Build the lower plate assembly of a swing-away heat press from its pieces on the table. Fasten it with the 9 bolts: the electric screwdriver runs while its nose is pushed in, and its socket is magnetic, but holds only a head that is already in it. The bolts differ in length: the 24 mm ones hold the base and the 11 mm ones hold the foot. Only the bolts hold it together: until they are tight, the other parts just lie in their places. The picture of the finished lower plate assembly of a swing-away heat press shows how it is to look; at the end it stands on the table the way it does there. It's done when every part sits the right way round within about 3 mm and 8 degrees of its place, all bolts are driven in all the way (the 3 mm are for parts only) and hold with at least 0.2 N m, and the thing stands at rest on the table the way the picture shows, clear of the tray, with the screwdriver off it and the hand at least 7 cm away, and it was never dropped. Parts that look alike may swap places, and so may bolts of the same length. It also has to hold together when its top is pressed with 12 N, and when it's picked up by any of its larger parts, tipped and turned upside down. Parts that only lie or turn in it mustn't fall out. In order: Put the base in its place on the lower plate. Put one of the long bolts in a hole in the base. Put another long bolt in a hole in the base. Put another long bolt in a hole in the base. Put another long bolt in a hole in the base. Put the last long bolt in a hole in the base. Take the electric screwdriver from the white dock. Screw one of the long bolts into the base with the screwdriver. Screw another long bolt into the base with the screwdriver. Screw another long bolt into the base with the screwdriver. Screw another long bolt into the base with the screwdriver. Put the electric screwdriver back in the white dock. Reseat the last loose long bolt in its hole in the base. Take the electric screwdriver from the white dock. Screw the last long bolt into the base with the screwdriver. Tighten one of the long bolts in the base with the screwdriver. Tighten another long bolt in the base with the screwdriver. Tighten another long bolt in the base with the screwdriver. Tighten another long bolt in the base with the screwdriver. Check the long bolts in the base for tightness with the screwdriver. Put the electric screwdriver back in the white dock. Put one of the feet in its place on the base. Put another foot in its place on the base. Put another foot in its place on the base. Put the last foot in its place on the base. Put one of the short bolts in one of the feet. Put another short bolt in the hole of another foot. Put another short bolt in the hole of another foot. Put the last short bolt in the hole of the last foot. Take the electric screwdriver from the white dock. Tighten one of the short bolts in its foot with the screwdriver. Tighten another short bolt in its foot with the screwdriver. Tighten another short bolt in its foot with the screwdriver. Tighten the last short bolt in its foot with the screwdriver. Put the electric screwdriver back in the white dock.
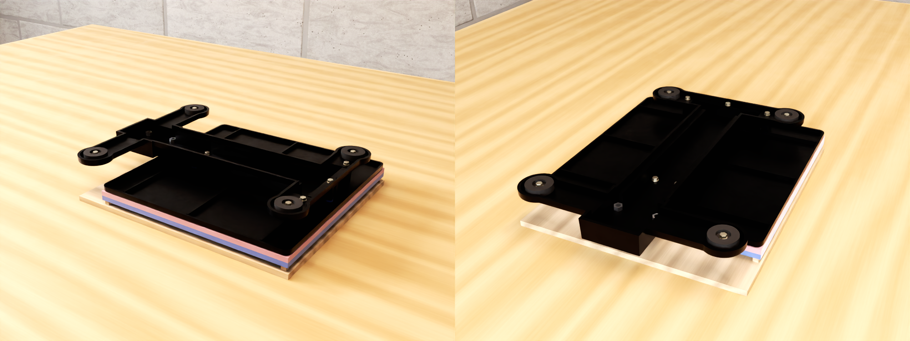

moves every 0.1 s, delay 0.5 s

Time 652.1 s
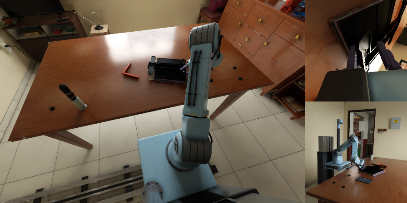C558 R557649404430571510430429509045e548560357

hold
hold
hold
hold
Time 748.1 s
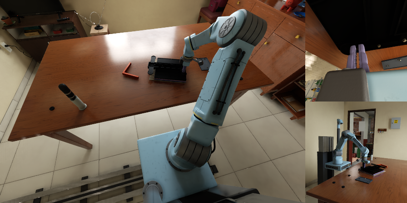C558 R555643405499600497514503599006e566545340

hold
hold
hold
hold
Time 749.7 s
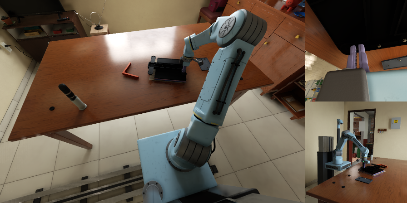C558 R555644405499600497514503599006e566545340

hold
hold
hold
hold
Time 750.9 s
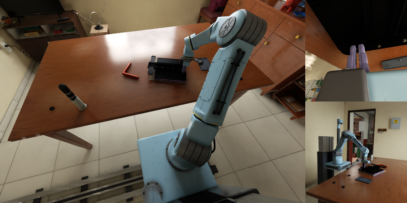C558 R555644405499600497514503599006e566545340

hold
hold
hold
hold
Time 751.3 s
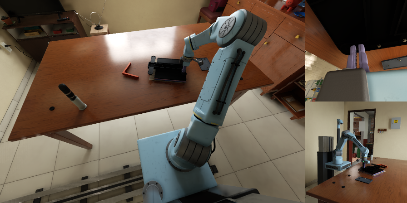C558 R555644405499600497514503599006e566545340

hold
hold
hold
hold
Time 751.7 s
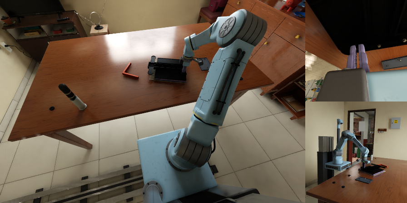C558 R555644405499600497514503599006e566545340

hold
hold
hold
hold
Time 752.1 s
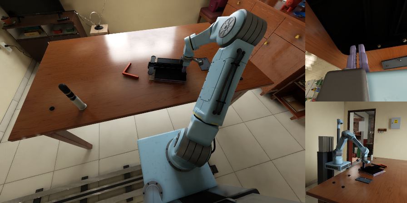C558 R555644405499600497514503599006e566545340

hold
hold
hold
hold
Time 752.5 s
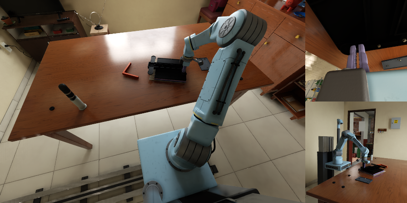C558 R555644405499600497514503599006e566545340

hold
hold
hold
hold
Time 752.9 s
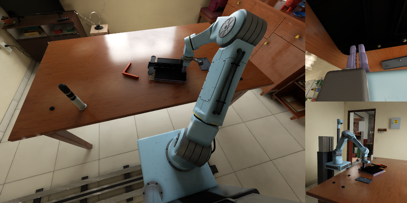C558 R555644405499600497514503599006e566545340

hold
hold
hold
R500500500500500500514
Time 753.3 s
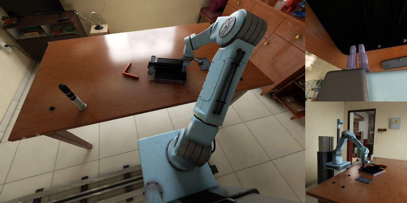C558 R555644405499600497514503599006e566545340

hold
R500500500500500500505
hold
hold
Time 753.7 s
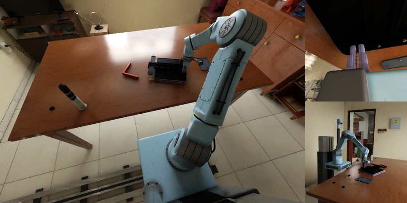C558 R555644405499600497514503599006e566545340

hold
hold
hold
hold
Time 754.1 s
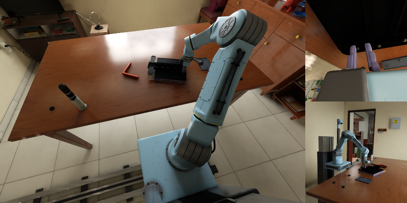C558 R555644405499600497514503599015e566545340

hold
hold
hold
hold
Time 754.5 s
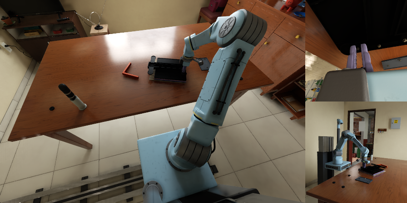C558 R555643405499600497514503599011e566545340

hold
hold
hold
hold
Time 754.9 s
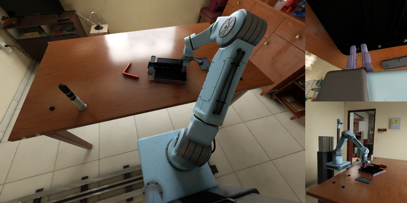C558 R555643405499600497514503599011e566545340

hold
hold
hold
hold
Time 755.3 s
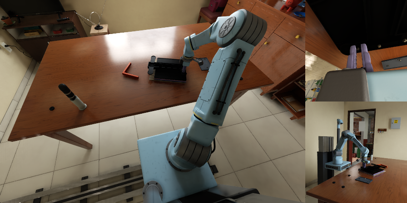C558 R555643405499600497514503599011e566545340

hold
hold
hold
hold
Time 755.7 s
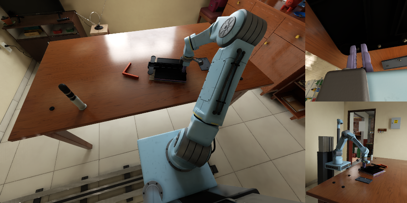C558 R555643405499600497514503599011e566545340

hold
hold
hold
hold
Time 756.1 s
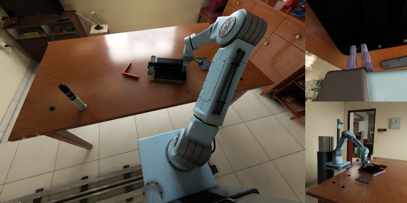C558 R555643405499600497514503599011e566545340

hold
hold
hold
R500501500
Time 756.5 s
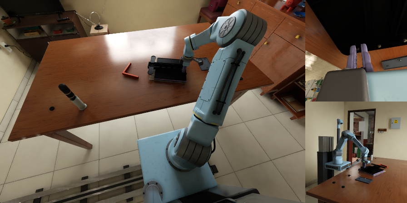C558 R555643405499600497514503599011e566545340

R500501499
hold
R500501500
hold
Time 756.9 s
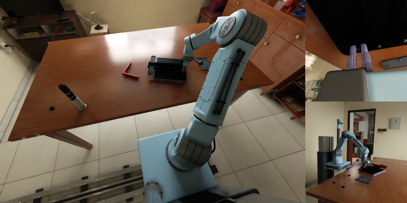C558 R555643405499600497514503599011e566545340

R500502500
hold
hold
hold
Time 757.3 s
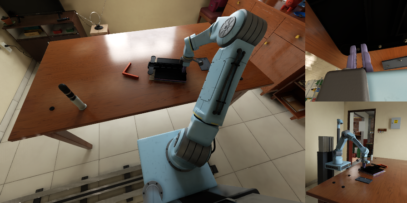C558 R555644405499600497514503599011e566545340

hold
hold
hold
hold
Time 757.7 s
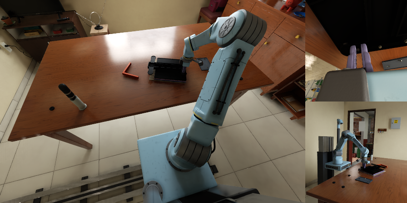C558 R555644405499600497514503599011e566546340

hold
hold
hold
hold
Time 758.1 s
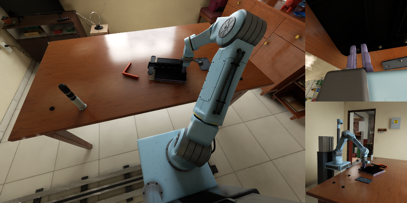C558 R555644405499600497514503599011e566546340

hold
hold
hold
hold
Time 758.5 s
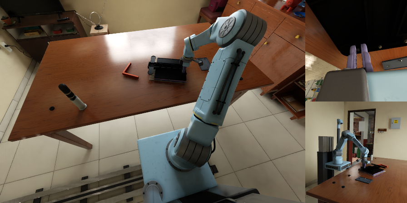C558 R555644405499600497514503599011e566546340

hold
hold
hold
hold
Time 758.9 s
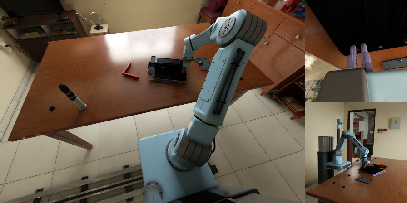C558 R555644405499600497514503599011e566545340

hold
hold
hold
hold
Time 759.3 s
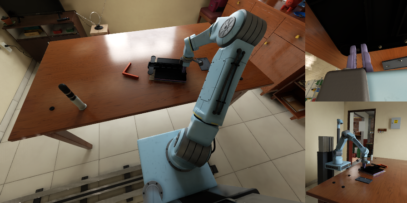C558 R555644405499600497514503599011e566545340

hold
hold
hold
hold
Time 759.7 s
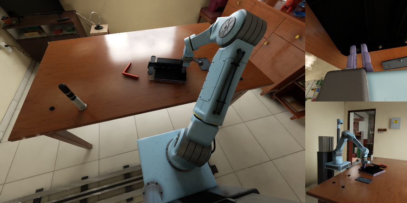C558 R555644405499600497514503599011e566546340

hold
hold
hold
hold
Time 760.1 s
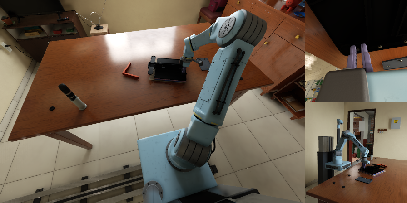C558 R555644405499600497514503599011e566545340

hold
hold
hold
hold
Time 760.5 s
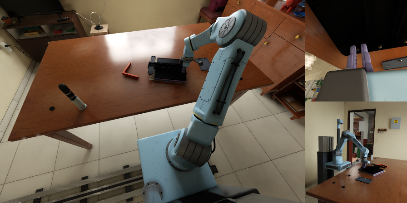C558 R555644405499600497514503599011e566545340

hold
hold
hold
hold
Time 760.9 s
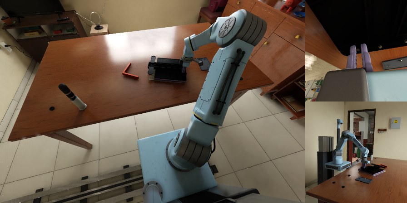C558 R555644405499600497514503599011e566546340

hold
hold
hold
hold
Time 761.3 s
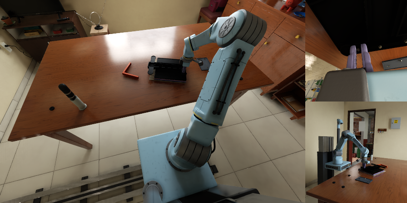C558 R555644405499600497514503599011e566545340

hold
hold
hold
hold
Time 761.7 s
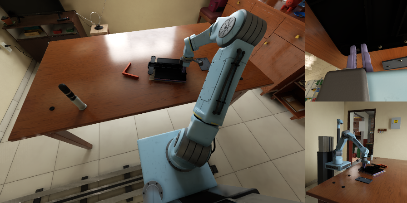C558 R555644405499600497514503599011e566545340

hold
hold
hold
hold
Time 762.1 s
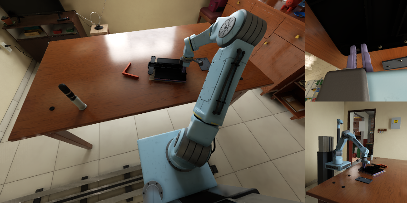C558 R555644405499600497514503599011e566545340

hold
hold
hold
hold
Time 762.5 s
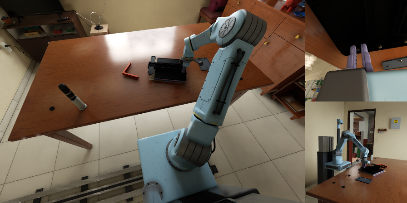C558 R555644405499600497514503599011e566545340

hold
R500500501500500500489
hold
R500501500
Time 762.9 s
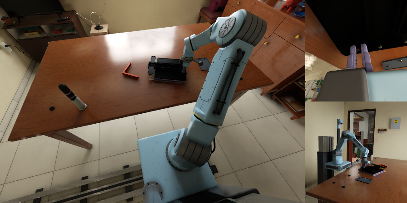C558 R555644405499600497514503599011e566545340

hold
hold
hold
hold
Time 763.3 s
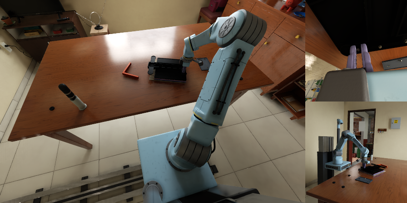C558 R555644405499600497514503599007e566546341

hold
hold
hold
hold
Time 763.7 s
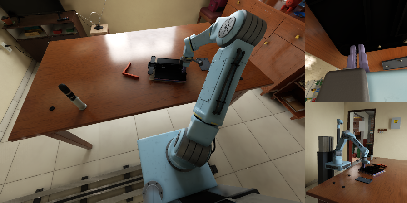C558 R555644405499600497514503599006e566546340

hold
hold
hold
hold
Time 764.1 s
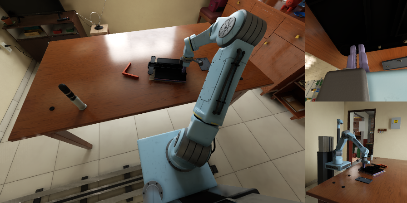C558 R555644405499600497514503599006e566546340

hold
hold
hold
hold
